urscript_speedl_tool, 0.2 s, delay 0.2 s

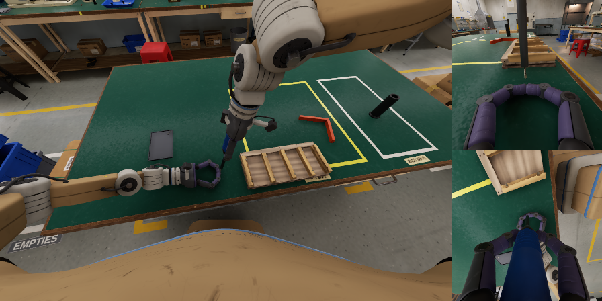R 8 367 242, -19 98 -2, -17 -5 -98, 24, tips 0 -20 146, 0 21 146. L -16 521 235, 97 19 17, 17 0 -99, 0, tips 0 5 129, 0 -5 130. Base. Head 0 57. Camera 531, 0 84 54, 100 0 0

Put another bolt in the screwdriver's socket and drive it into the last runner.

speedl(in_tool([0.116, -0.053, -0.059, 0.04, 0.08, 0.00]), a=5) # right
rq_move(236) # right
set_thumb([0.000, 0.000, 0.000]) # right
set_index([0.000, 0.000, 0.000]) # right
speedl(in_tool([0.026, 0.000, -0.011, 0.00, 0.00, 0.00]), a=5) # left
rq_move(255) # left
set_thumb([0.000, 0.013, 0.002]) # left
set_index([0.000, -0.015, 0.008]) # left
set_base([0.000, 0.000, 0.00])
set_head([0.00, 0.00])
